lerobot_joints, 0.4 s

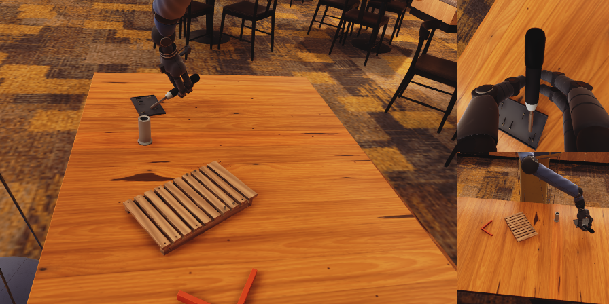R joints 85 5 -123 86 -36 -21 -113, 808 200 74, 36 28 -89, 21 -95 -22, 23, tips 0 -23 176, 15 22 178, -15 22 177. Torso joints 858. Base. Camera 275 -962 708, 46 67 -58, 86 -50 10
{"j1.pos": 85.2, "j2.pos": 5.2, "j3.pos": -122.7, "j4.pos": 86.2, "j5.pos": -36.0, "j6.pos": -21.1, "j7.pos": -112.7, "grip.pos": 15, "thumb_x.pos": 0.0, "thumb_y.pos": -23.1, "thumb_z.pos": 176.2, "index_x.pos": 15.2, "index_y.pos": 22.0, "index_z.pos": 178.0, "middle_x.pos": -15.2, "middle_y.pos": 22.4, "middle_z.pos": 177.4, "t1.pos": 858.3, "forward.pos": 0.0, "left.pos": 0.0, "turn_left.pos": 0.0}

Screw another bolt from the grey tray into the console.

{"j1.pos": 84.6, "j2.pos": 5.8, "j3.pos": -122.2, "j4.pos": 89.0, "j5.pos": -38.6, "j6.pos": -25.5, "j7.pos": -107.0, "grip.pos": 5, "thumb_x.pos": 0.0, "thumb_y.pos": -1.3, "thumb_z.pos": 167.0, "index_x.pos": 15.2, "index_y.pos": 3.0, "index_z.pos": 170.9, "middle_x.pos": -15.2, "middle_y.pos": 7.0, "middle_z.pos": 172.2, "t1.pos": 858.5, "forward.pos": 0.0, "left.pos": 0.0, "turn_left.pos": 0.0}
